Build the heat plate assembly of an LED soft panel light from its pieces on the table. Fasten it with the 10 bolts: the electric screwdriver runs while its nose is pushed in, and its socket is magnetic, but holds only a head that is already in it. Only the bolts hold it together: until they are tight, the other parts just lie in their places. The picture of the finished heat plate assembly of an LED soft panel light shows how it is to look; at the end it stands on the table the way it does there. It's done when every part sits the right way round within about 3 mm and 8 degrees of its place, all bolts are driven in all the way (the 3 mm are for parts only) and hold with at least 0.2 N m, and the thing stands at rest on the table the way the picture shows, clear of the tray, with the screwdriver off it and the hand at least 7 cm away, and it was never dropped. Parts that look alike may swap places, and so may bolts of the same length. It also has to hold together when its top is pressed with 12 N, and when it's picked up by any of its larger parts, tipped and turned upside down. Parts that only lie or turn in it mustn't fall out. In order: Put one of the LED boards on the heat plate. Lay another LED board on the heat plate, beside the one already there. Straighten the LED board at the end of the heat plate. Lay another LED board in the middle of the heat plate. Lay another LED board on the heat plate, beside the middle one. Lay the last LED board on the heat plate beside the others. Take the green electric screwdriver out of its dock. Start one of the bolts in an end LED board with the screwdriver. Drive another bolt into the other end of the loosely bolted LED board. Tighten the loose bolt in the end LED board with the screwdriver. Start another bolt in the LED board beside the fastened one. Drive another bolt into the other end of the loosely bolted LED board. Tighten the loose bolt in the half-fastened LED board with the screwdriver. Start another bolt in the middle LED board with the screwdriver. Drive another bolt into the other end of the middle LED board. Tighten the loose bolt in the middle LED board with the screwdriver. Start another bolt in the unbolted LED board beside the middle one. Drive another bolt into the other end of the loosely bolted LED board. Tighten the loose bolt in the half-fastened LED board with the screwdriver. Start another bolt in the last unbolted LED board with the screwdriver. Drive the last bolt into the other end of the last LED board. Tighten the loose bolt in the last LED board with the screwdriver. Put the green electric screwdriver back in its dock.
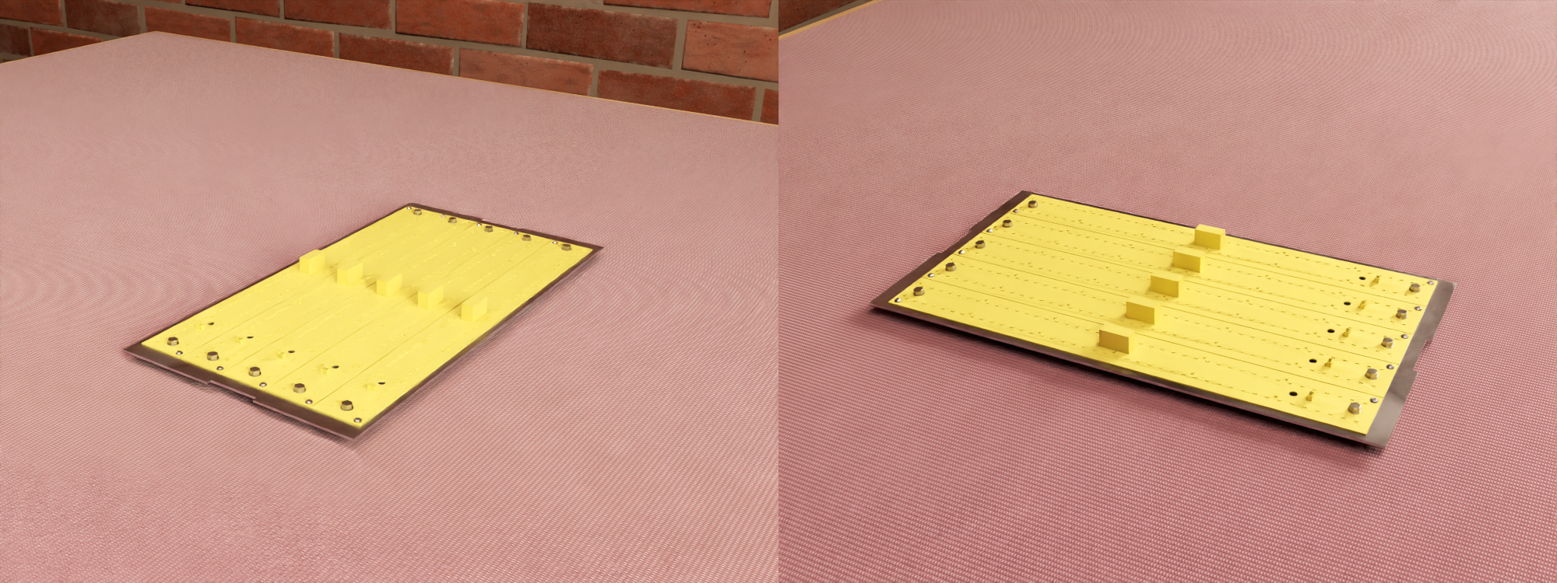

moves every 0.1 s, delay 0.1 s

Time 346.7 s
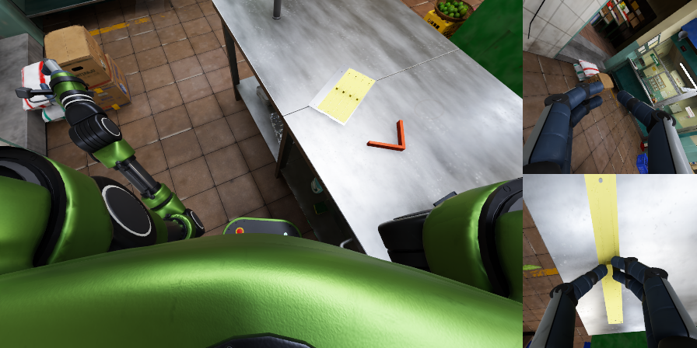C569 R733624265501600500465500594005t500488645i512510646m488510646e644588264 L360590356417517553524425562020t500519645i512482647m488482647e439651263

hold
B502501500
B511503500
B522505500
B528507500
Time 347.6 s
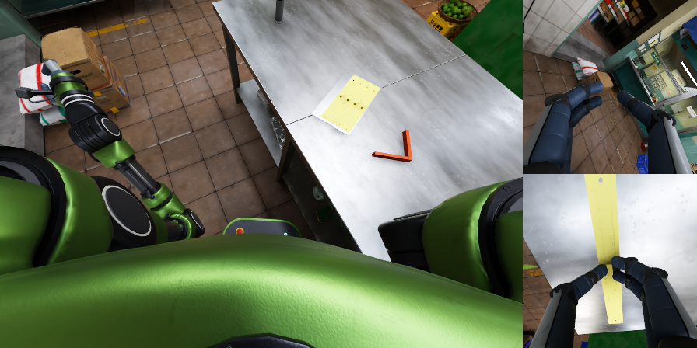C570 R733626264501600499465501594005t500488645i512510646m488510646e645589261 L359593353417518552524426563020t500519645i512482647m488482647e439653259

hold
R498499503
hold
hold
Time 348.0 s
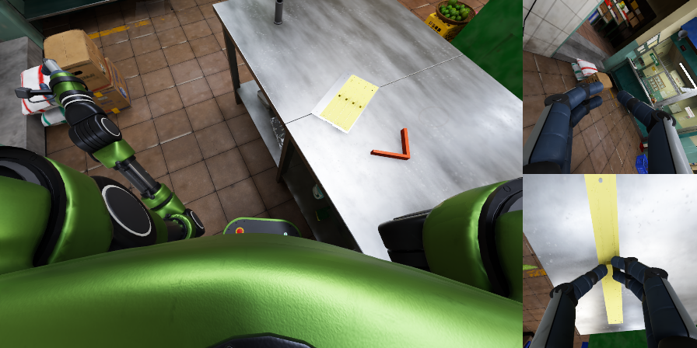C568 R730626266501600500465500594005t500488645i512510646m488510646e641589265 L356592355417517553524425562020t500519645i512482647m488482647e436653263

hold
hold
hold
hold
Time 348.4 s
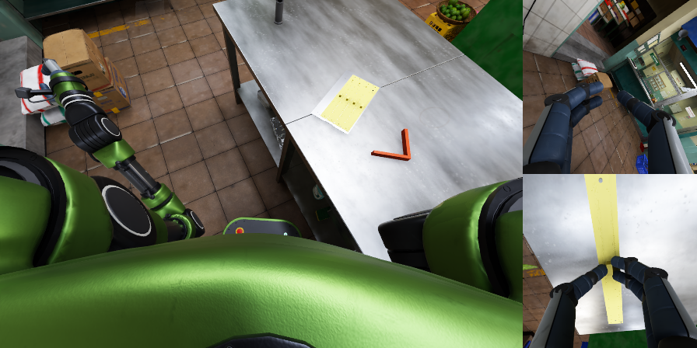C568 R738625272501600500463500593005t500488645i512510646m488510646e649589268 L362591351415517551522425563020t500519645i512482647m488482647e444653261

hold
hold
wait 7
R500498504501501499500
R502497514504502497500
